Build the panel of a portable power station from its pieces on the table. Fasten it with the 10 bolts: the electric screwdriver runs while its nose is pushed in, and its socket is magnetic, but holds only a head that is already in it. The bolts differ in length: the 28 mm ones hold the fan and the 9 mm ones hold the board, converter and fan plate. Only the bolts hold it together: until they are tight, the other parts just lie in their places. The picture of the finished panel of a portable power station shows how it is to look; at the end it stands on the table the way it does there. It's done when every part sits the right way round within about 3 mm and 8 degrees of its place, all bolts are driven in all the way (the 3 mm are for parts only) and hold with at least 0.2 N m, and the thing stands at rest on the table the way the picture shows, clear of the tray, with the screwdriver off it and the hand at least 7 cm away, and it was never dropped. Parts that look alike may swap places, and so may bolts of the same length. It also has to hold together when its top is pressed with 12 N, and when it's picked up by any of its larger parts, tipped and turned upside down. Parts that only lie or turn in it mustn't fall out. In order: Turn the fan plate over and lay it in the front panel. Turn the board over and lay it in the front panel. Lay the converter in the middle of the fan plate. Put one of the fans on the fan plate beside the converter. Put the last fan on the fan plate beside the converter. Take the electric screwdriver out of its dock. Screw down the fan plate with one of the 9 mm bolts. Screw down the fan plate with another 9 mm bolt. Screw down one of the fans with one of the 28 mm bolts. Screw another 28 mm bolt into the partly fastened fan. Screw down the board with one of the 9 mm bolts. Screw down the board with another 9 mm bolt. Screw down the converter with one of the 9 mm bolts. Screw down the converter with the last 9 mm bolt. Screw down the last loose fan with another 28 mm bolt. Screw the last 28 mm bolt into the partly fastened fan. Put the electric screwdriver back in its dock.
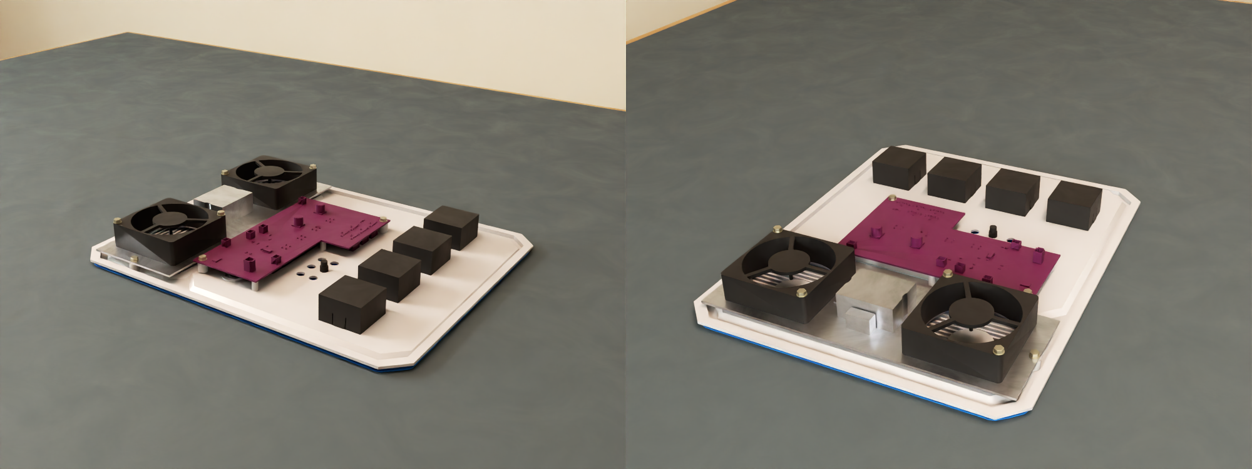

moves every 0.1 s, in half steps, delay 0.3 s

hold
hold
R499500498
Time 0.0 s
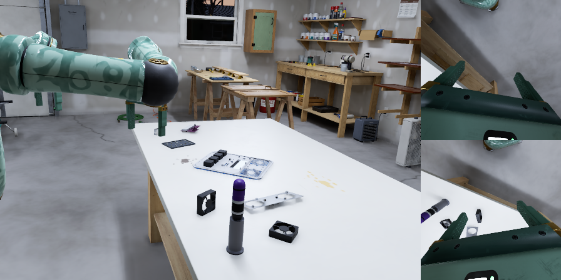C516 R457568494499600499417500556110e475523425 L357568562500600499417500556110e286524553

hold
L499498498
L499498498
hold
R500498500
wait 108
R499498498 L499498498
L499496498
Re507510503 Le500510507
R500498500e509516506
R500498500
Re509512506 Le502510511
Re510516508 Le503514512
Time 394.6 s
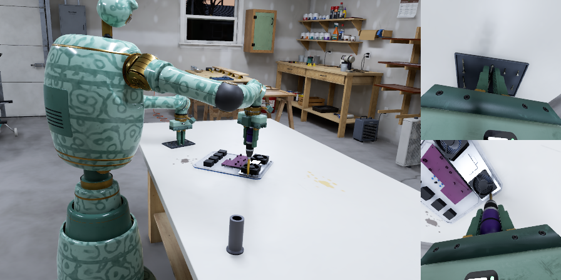C516 R544604588500600501571500430032e516545521 L465637688501600500418501443011e393579685

hold
hold
hold
hold
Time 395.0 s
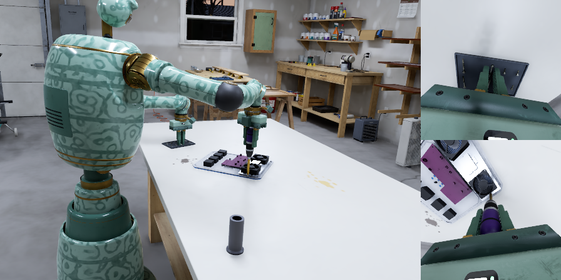C516 R544604588500600501572500430032e516545521 L465637688501600500418501443011e393579685

Re497520502
hold
hold
hold
hold
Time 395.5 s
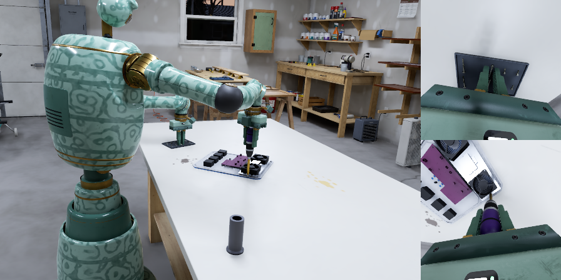C516 R544604588500600500572500430032e516546521 L465637688501600500418501443011e393579685

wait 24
L500500500500500500489
R497504499
R498500501
R499490498
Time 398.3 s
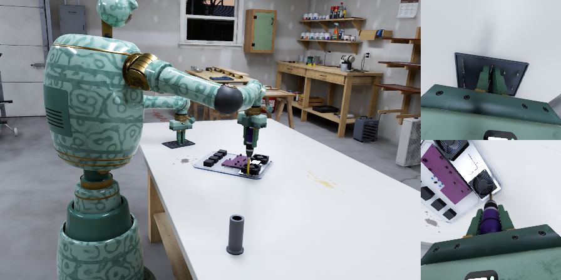C516 R544604588500600501572500430032e516547521 L465637688501600500418501443011e393579685

R499478498
R497460499 L499500498
R493446505501500502500
R485448520505500504500 L499494498
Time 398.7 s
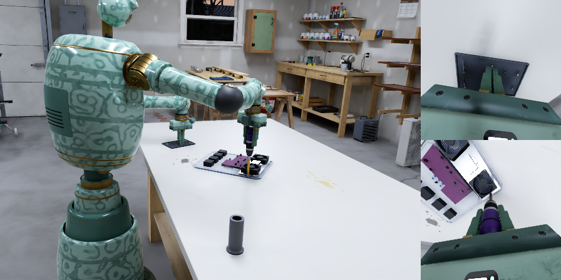C516 R544603588500600500572500430032e516547521 L465637688501600500418501443002e393579685

R473458538510502508500 L502488499
R461466563516502513500 L507476500497502499500
R452472582519502516500 L514468500492504496500
R447474592520500518500 L532466497479506490500
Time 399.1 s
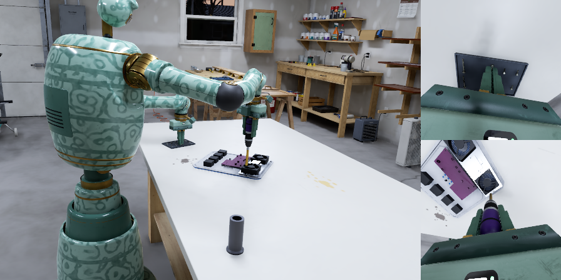C516 R541593590498600503571503430032e517544522 L465636688501600500418501443002e393579685

R446476595520500518500 L553466495468508485500
R445476593520500518500 L567466488456508479500
R443476590520500518500 L575466478450506473500
R442476588517500518500 L573468465450500469500
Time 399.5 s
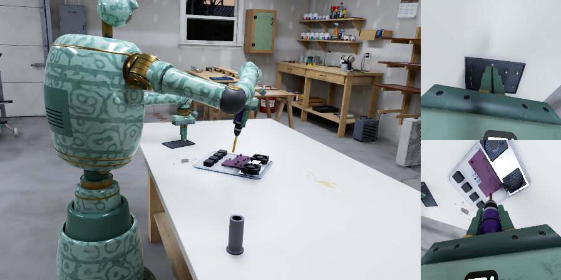C516 R531587608486598516569521431032e519548530 L471630688505599489416498446002e395576686

R444474589514500517500 L566470448450492466500
R448474587513498515500 L553476432454482464500
R452480582512498514500 L541478421458474463500
R458492565510500510500 L523482424467470469500
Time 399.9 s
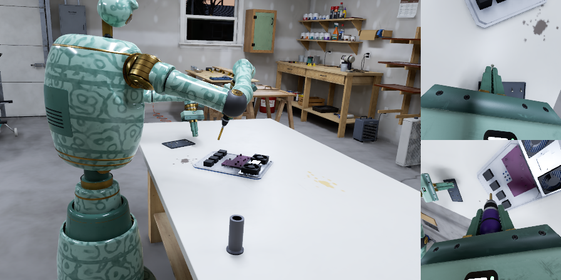C516 R521583625475593527566537434032e522553543 L485624683520589458414496450002e406570682

R466504545506500505500 L509486431476472475500
R478516527 L501492448484480484500
R485524517 L499494470490488490500
R490520510 L498498487495494496500
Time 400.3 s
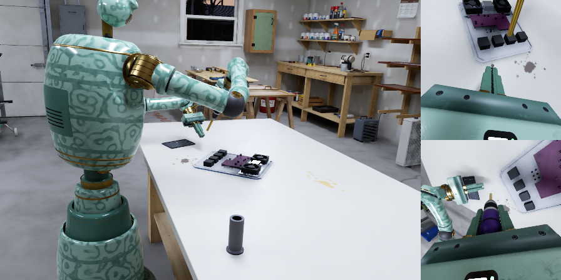C516 R511580643466588533562548438032e521557558 L494619668548565441423499437002e399582677

R493512505
R497504502
R499500498 L499498498
hold
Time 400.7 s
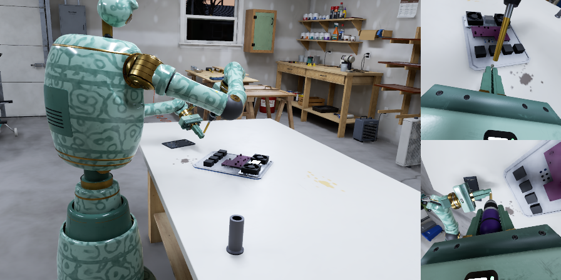C516 R507584648465587534562549439032e520561561 L494618661559556442430500429002e392590673

R499498498
hold
hold
hold
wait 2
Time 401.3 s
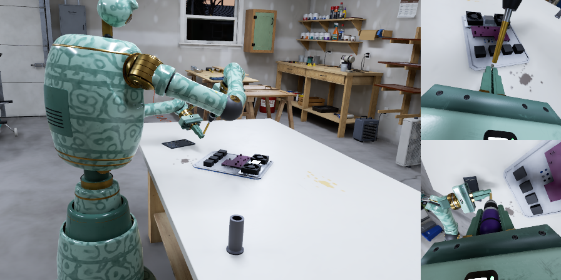C516 R507585648465587534562549439032e520561561 L494618661559556442430500429002e392590673

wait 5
R499496498501500502500
hold
hold
R500498500
R500500500
R500502500
R500502500
R498502501
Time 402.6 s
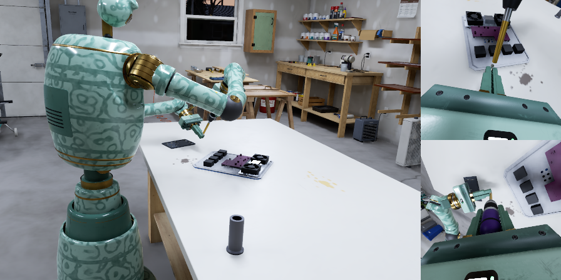C516 R507585648464587535562550439032e520561561 L494618661559556442430500429002e392590673

R497502502
R497504502
R497506502
R495506503
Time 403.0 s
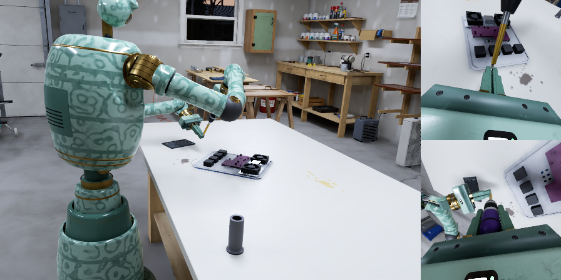C516 R507586648464587535562550439032e519562561 L494618661559556442430500429002e392590673

R495508503
R493510505
R493510505
R492510503
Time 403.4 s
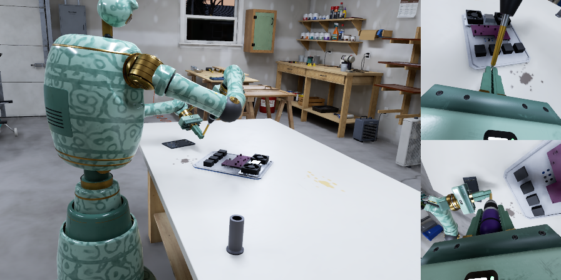C516 R506587649464587535562550439032e519563562 L494619661559556442430500429002e392590674

hold
R496506501
hold
R497502499
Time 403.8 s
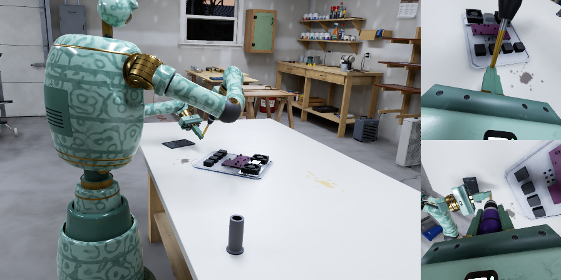C516 R506589649465587535562550439032e519563562 L494619661558557442430500429000e392590674

R499498498
R498496497
R498498497
R499498498
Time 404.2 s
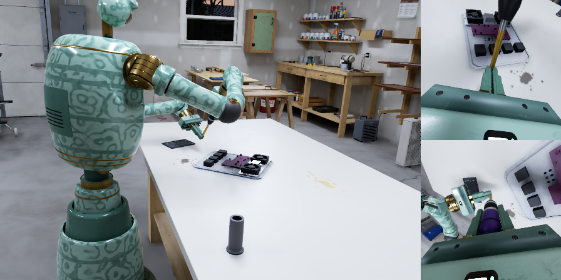C516 R506589649464587535562550439032e519564562 L494619661558557442430500429002e392590674

hold
R497500499
hold
hold
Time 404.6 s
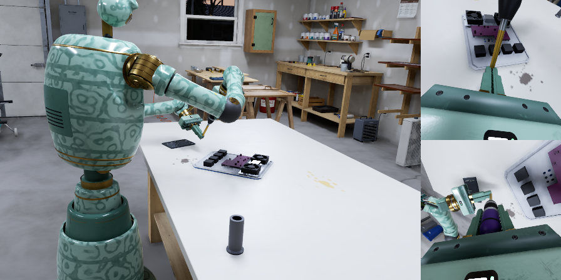C516 R506588649465587535562550439032e519563562 L494618661559556442430500429002e392590673

Re508480494
hold
hold
hold
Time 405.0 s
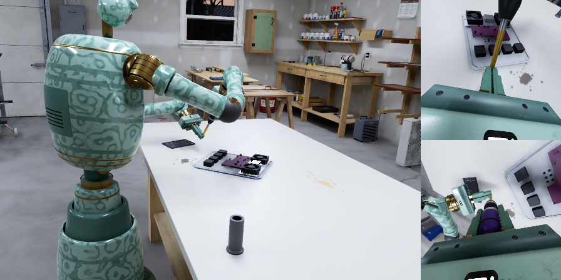C516 R506588649465587535562550439032e519563562 L494618661559556442430500429002e392590673

hold
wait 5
L501496497499500498515
L501496497499500498511
hold
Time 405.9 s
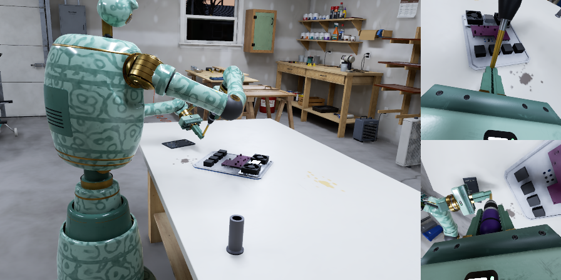C516 R506588649465587535562550439032e520561561 L494618661559556442430500429002e392590673

hold
L498500501
L498500501
hold
hold
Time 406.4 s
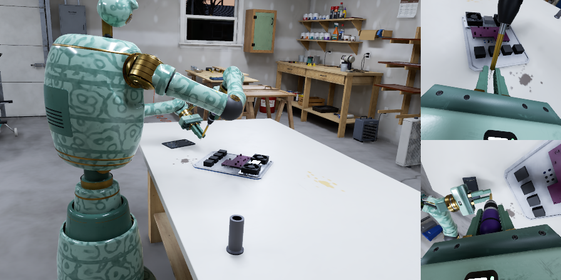C516 R506589649464587535562550439032e520561561 L494618661559555441430500429013e392590673

hold
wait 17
L497498502
R501496497 L493496505
R501492497 L490490510502500499500
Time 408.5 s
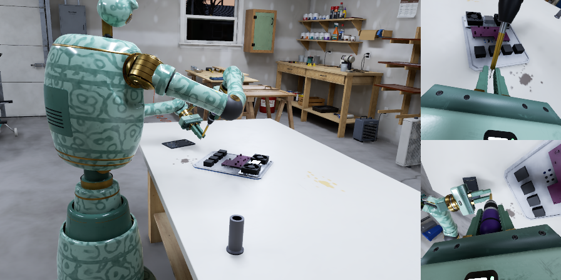C516 R506589649464587535562550439032e520561561 L494618661559556441430500429013e392590673

R502490496 L483484514502502499503
R502488496 L478484517509508496500
R503486493 L476486519519518489496
R506484491 L476492519534532482500
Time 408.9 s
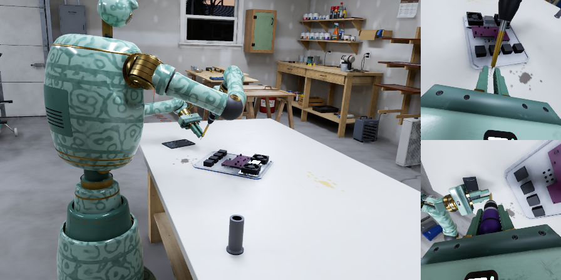C516 R506588649464587535562550439032e520560561 L493617662559556442430500429013e391590674

R510484490499500498500 L475498520544546475500
R518486490497500495500 L474504522551554472500
R525488487495500493500 L474506525553560471500
R534488482494500492500 L473508524554562473500
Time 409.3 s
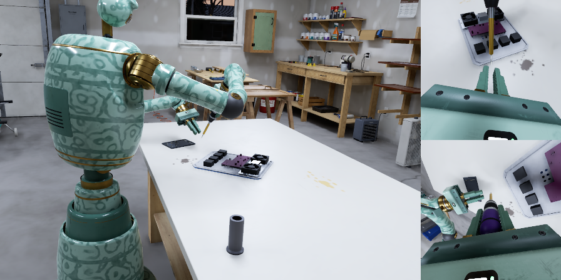C516 R507585647465587535562550439032e521559560 L488614667555561443419520444012e388589678

R542488476492500488500 L473508524554564473500
R551492472488500486500 L473508524551566475500
R556494472487498485500 L474510525549568476500
R559496469487498485500 L474512525547570477500
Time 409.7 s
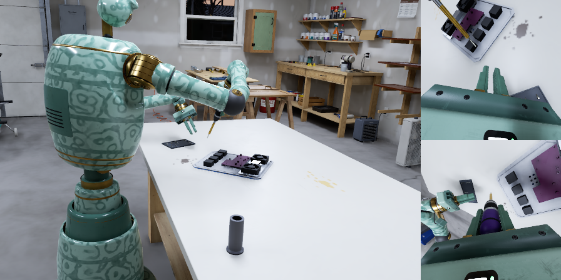C516 R512583645468589532564545438032e522556559 L483616671546571446413548490012e388585682

R559498469487500485500 L474512525545570481500
R558502468487500485500 L474512525542570483500e503494505
R556504469487500485500 L474514525541570486500
R557504470485502486500 L471516525540574487500
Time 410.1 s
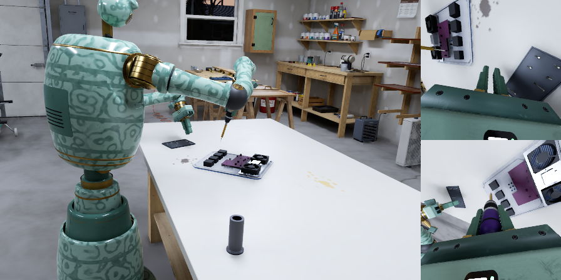C516 R526583638479595522569530434032e523551559 L476619677533583456439555557012e388583685

R557504470485502486500 L469516529539576490500
R554506473487500487500 L469518529537576494500
R548508474488500489500 L470520528535578495500
R537510480490502490500 L472520529533580499500
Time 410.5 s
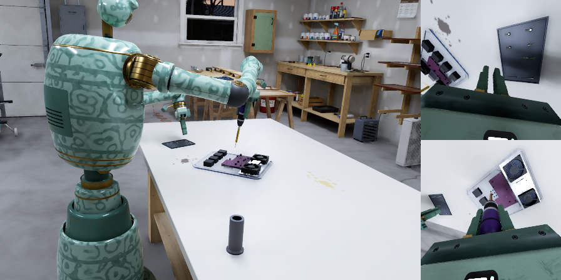C516 R537584632489599513571517432032e524548558 L471622682523591466479539590012e388582686

R529510485492502491500 L470520530531580503500
R520510491 L470520528528576505500
R513508494498500497500 L475520524524570507500
R507506495 L482516520519558506500
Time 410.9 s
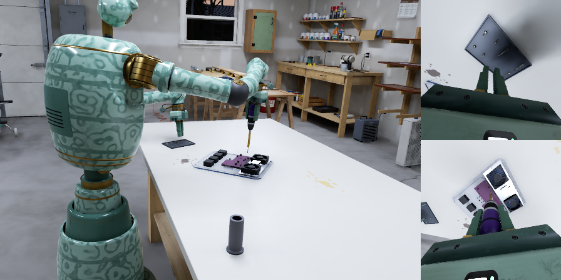C516 R548586627497600504571505430032e524547559 L465626689511598482536513592012e387580688

R501504497 L487510513513540505500
L491504508508520504500
R499498498 L495500503503506501500
hold
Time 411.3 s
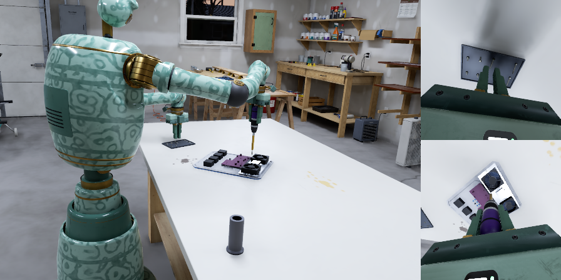C516 R551589625500600501571501430032e524548560 L459631695500600498580501561012e387580688

L499498498500500500500
hold
hold
hold
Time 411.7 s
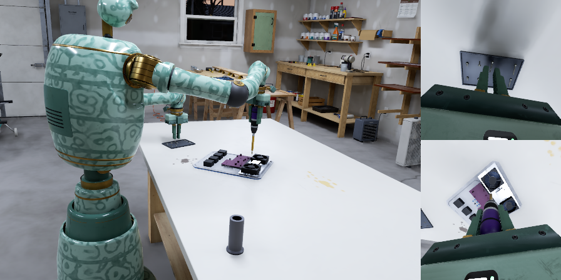C516 R551589625500600501571501430032e524548560 L459631696499600500583500556012e387580689

hold
hold
hold
hold
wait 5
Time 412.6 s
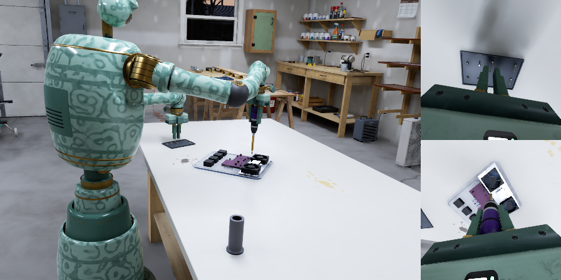C516 R551589625500600501571501430032e524548560 L459631696499600500583501556012e387580689

hold
hold
hold
hold
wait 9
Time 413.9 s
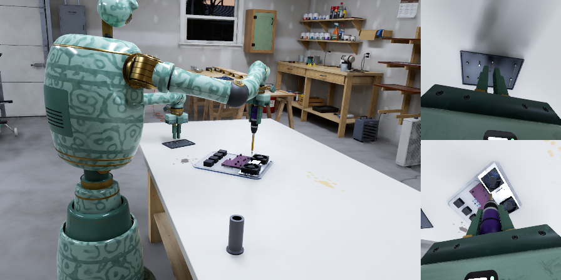C516 R551589625500600501571501430032e524548560 L459631696499600500583501556012e387580689

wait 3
R500498500 L500502500
R500500500 L500508500
R500502500 L500516500
R500504500 L500520500
R498506501 L500520500
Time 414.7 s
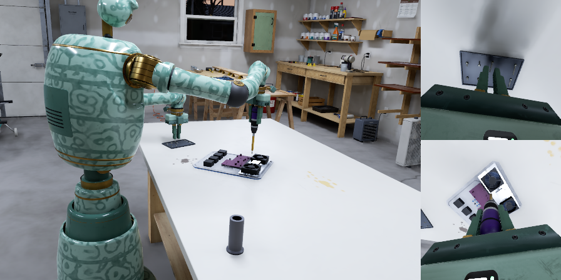C516 R551589625500600501571501430032e524548560 L459632696499600500583501556012e387580688

R498504501 L499516498
L497510499
R499498498 L497506499
L500504500
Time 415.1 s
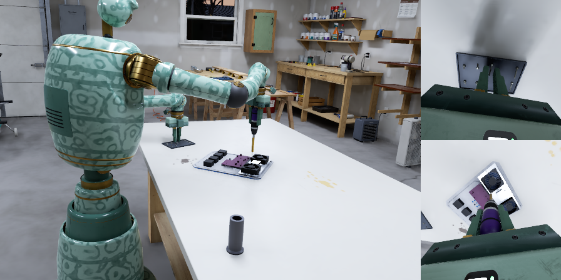C516 R551591626500600501571501430032e524549560 L459636696499600500583501556012e387581687

L500502500
hold
hold
hold
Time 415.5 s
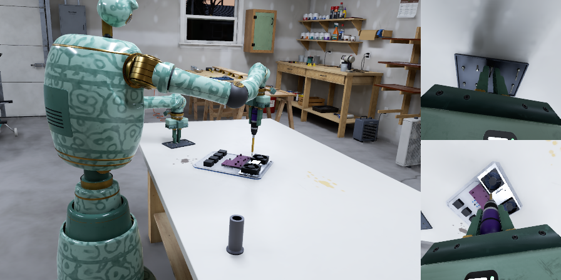C516 R551591626500600501571501430032e524549560 L459637696499600500583501556011e387581687

R500500500
R500504500
R497506499
R497506499
R500506500
R500508500
